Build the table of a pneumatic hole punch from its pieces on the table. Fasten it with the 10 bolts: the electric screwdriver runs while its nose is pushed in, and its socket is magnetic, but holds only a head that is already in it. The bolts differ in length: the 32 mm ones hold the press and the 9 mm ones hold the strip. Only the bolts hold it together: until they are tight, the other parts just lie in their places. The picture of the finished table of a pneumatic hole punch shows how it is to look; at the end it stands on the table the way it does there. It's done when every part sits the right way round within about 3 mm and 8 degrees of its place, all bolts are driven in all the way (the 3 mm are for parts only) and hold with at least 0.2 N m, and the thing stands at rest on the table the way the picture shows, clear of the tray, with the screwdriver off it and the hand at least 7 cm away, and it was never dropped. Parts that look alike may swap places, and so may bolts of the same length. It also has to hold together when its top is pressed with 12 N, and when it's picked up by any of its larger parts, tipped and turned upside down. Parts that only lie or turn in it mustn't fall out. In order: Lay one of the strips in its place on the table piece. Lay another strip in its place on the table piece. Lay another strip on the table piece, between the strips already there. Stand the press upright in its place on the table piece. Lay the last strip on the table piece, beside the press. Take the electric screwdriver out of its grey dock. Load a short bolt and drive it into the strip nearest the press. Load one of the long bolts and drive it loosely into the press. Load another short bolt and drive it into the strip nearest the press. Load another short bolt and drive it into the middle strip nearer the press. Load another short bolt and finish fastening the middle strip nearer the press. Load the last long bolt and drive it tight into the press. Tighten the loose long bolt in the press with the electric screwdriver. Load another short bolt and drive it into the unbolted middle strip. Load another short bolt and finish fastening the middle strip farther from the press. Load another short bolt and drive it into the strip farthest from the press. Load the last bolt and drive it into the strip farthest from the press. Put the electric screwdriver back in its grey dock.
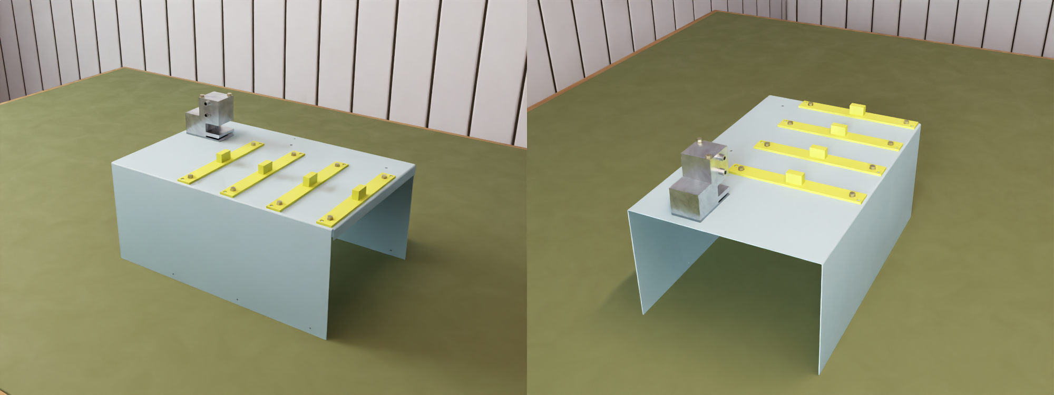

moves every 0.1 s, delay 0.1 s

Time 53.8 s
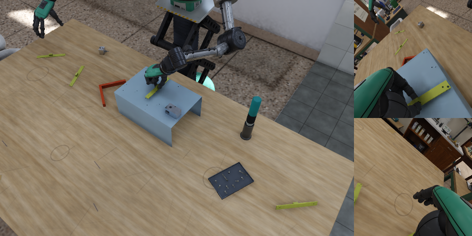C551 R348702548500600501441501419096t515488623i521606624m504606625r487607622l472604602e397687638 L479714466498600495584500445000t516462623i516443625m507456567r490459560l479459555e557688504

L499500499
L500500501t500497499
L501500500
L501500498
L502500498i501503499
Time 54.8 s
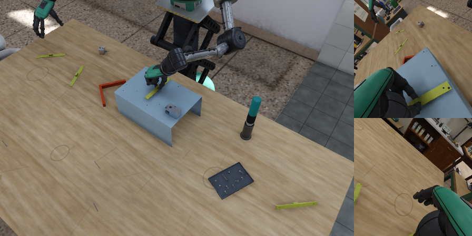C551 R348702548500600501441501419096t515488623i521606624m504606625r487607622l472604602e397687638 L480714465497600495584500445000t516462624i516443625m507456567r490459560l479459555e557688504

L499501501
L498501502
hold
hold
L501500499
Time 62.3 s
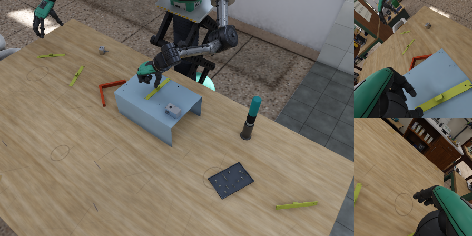C551 R348702548500600501441501419096t515488623i521606624m504606625r487607622l472604602e397687638 L475704459498600496584499445012t515472625i516434625m506456574r490460566l479461560e547681499

L511519516t500498499i499499500
L508518512501500499500t500494499i500503500m500500498r500500499l500500499
L506516507m500500497r500500497l500500498
L503513503t500496499i500503499m500500497l500500497
L501509501t500497499i500503499m500500497r500500497
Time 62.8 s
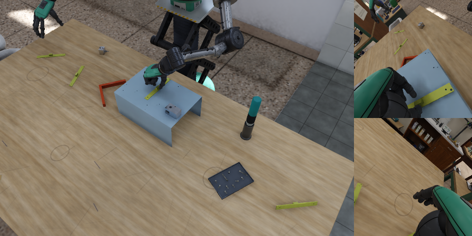C551 R348702548500600501441501419096t515488623i521606624m504606625r487607622l472604602e397687638 L479713465501600498584499445005t515467624i516436625m506456572r490460564l479461558e554687503

Lm500500497r500500497l500499498
L500501500m500500497r500499498l500499498
Lr500499498
hold
Lm500500499r500499499l500500499
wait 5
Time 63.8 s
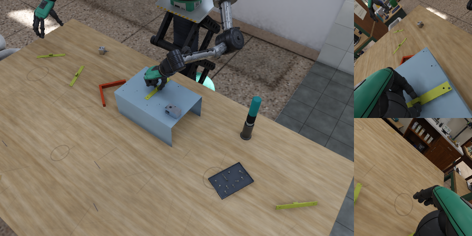C551 R348702548500600501441501419096t515488623i521606624m504606625r487607622l472604602e397687638 L479715465501600498584499445002t515465623i516439624m507456567r490458560l478460554e555688503

hold
hold
hold
hold
hold
hold
hold
hold
hold
hold
hold
hold
hold
hold
hold
hold
hold
hold
hold
hold
hold
hold
hold
hold
hold
hold
hold
hold
hold
hold
hold
hold
hold
hold
hold
hold
hold
hold
hold
hold
hold
hold
hold
hold
L500499500
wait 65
L500499500
hold
L500498500
hold
hold
hold
hold
hold
hold
hold
hold
hold
hold
hold
hold
hold
hold
hold
hold
hold
hold
hold
hold
hold
hold
hold
hold
hold
hold
hold
hold
hold
hold
hold
hold
hold
hold
hold
hold
hold
hold
hold
Lt500503501i500498501m500500502r500500502l501500502
L500500501t500506501i500497501r500501505l500500503
Lt500507501i500496501m500500502l500500503
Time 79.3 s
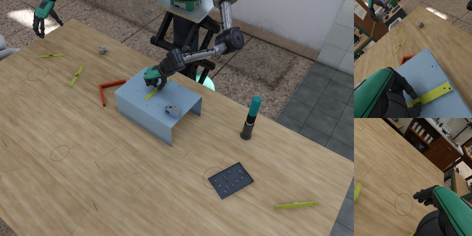C551 R348702548500600501441501419096t515488623i521606624m504606625r487607622l472604602e397687638 L479714465501600498584499445002t515465623i516439624m507456568r490458560l479460555e555687503

L500501501t500498501i500502501m500500506r500501504l500501504
Lt500496501
L500500500i500505500
Lt500495500i500506500
Lt500495500i501506500
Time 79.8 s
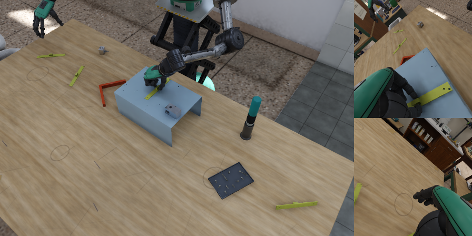C551 R348702548500600501441501419096t515488623i521606624m504606625r487607622l472604602e397687638 L479715465501600498584499445003t515466625i516439626m507456574r490460566l479461560e555688503

Lt500495500i501506500
Lt500499500
Lt500495498i500506498m500500498r500500499l500500499
Li501506497m500500497r500500497l501500497
Lt501491498i501507498m500500497
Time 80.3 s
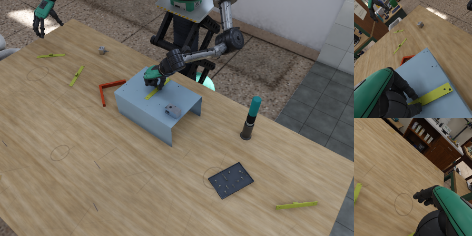C551 R348702548500600501441501419096t515488623i521606624m504606625r487607622l472604602e397687638 L479715465500600498584499445000t515464625i516444626m507456574r490460566l479461560e555688503

Lt501492498m500500497r500500497l501500497
Lm500500497r500500497
Li501508498m500500497l500499498
Lm500500497r500499498
hold
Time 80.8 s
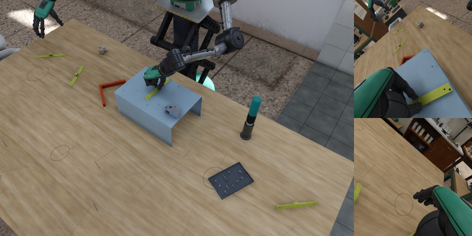C551 R348702548500600501441501419096t515488623i521606624m504606625r487607622l472604602e397687638 L479715465500600498584499445000t515462625i516444627m507456569r490460561l479460555e555688503

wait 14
Lt501493498
hold
hold
hold
hold
hold
hold
hold
hold
hold
hold
hold
hold
L500499500
L500497500
L500494500
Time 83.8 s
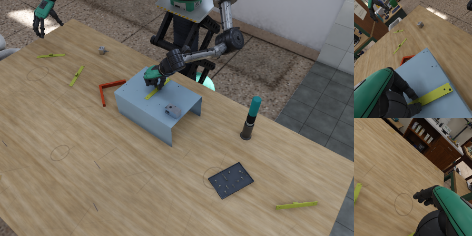C551 R348702548500600501441501419096t515488623i521606624m504606625r487607622l472604602e397687638 L479714465501600498584499445000t515463625i516444627m507456567r490459560l479460555e555687503

L500491500
L500492500
hold
hold
L500499500
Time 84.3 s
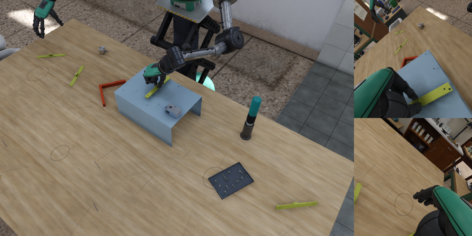C551 R348702548500600501441501419096t515488623i521606624m504606625r487607622l472604602e397687638 L479712465501600498584499445000t515463625i516444627m507456567r490459560l479460555e554687503

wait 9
L501501501499500501500
L501502501498499503500
L500503501497499504500
L500503501496499504500
L500503501497499503500
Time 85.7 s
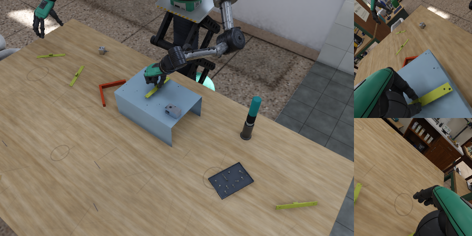C551 R348702548500600501441501419096t515488623i521606624m504606625r487607622l472604602e397687638 L479712466497600496584500446000t515463625i516444627m507456567r490459560l479460555e556688504

Lt502493498
L500501501
L500501501
L499501500t501493498
L498501498
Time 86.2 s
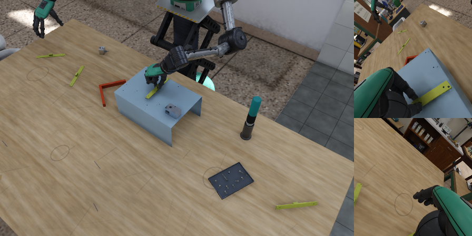C551 R348702548500600501441501419096t515488623i521606624m504606625r487607622l472604602e397687638 L479713466495600493585501447000t516463625i516444627m507456567r490459560l479460555e558689505

L500500499
L502500501
L502499500t500493498
L501499499
L501499500
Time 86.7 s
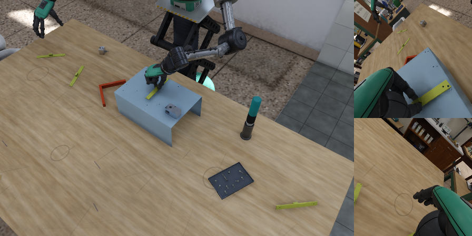C551 R348702548500600501441501419096t515488623i521606624m504606625r487607622l472604602e397687638 L479714466495600493585501447000t516463625i516444627m507456567r490459560l479460555e558689505

L501500502
hold
L500501500i501508497
L500501499
L500501499
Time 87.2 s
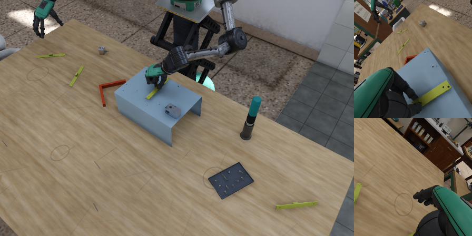C551 R348702548500600501441501419096t515488623i521606624m504606625r487607622l472604602e397687638 L479714466495600493585501447000t516463625i516444626m507456567r490459560l479460555e558689505

L499500500
L498500501
L498500502
hold
L502500499
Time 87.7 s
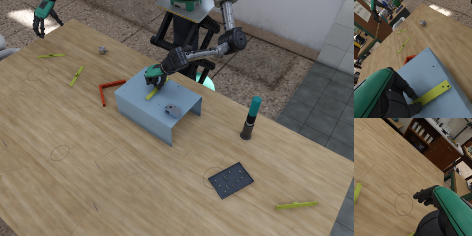C551 R348702548500600501441501419096t515488623i521606624m504606625r487607622l472604602e397687638 L479714466495600493585501447000t516463625i516444626m507456567r490459560l479460555e558689505

L503500498
L503501498
L501501500
L499501501
hold
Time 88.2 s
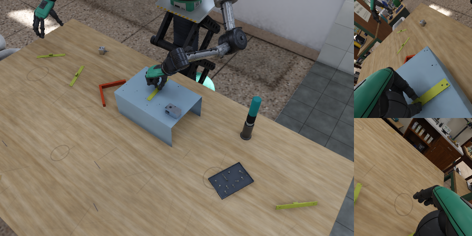C551 R348702548500600501441501419096t515488623i521606624m504606625r487607622l472604602e397687638 L479715465495600493585501447000t516463625i516444626m507456567r490459560l479460555e558689505

L499500501
hold
hold
hold
hold
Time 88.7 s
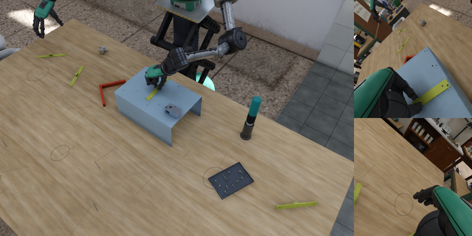C551 R348702548500600501441501419096t515488623i521606624m504606625r487607622l472604602e397687638 L479715466495600493585501447000t516463625i516444626m507456567r490459560l479460555e558689505

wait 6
Lt500494498i501507498
Lt500497499i501503499
Lt500501500i500499500
hold
Lt500502500i499498500
Lt500502500i499498500
Lt500504500i499496500
Lt500505499i499494499m500500502r500500502l500500502
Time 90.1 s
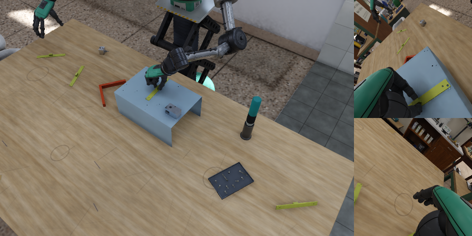C551 R348702548500600501441501419096t515488623i521606624m504606625r487607622l472604602e397687638 L479715466495600493585501447002t516466625i516442626m507456567r490459560l479460555e558689505

Lm500499503r500501503l500501503
Lm500499504l500501504
Li500499500m500500502r500501503
L500495501i500499500m499500502
L499488500t500502500i500498500m499500502l500500501
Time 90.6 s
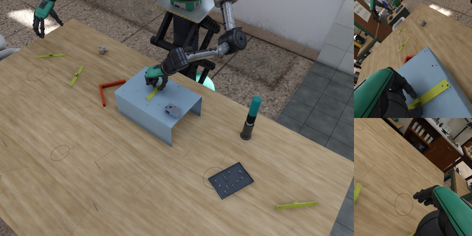C551 R348702548500600501441501419096t515488623i521606624m504606625r487607622l472604602e397687638 L479715466495600493585501447009t516470624i515436625m507456571r491460564l479461559e558689505

L496479496r500499501
L491474490
L487474482m500501501
L486478476
L488483478m500501501
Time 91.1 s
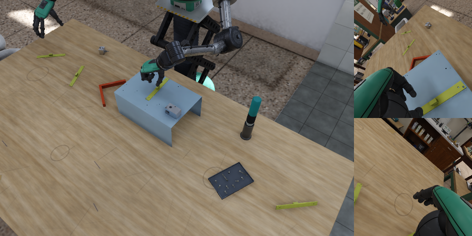C551 R348702548500600501441501419096t515488623i521606624m504606625r487607622l472604602e397687638 L475704460495600494585501447011t515472624i515435625m506456574r491460566l479461559e552685501

L492487483
L496492490
hold
hold
hold
hold
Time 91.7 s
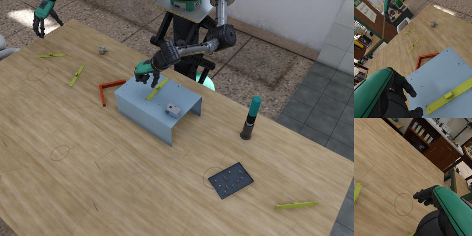C551 R348702548500600501441501419096t515488623i521606624m504606625r487607622l472604602e397687638 L472699454495600493585501447011t515472624i515435625m506457574r491460566l479461559e545679498

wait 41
L501502502
L504505505501499499500
L507510509502498499500
L510514514502497498500
L512518517503497498500
